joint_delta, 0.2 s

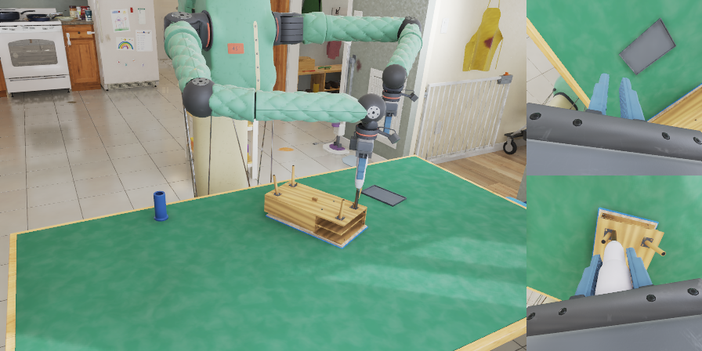R joints 76 15 -83 79 -104 91 13, 853 82 208, -2 -2 -100, 76 -65 0, 35. L joints 95 72 -109 123 83 -77 103, 615 392 232, 0 0 -100, 78 -63 0, 17. Torso joints 766. Base. Camera 1829 -773 766, -81 42 -42, 45 89 2

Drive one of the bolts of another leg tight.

R497501499501497495500466 B500500500
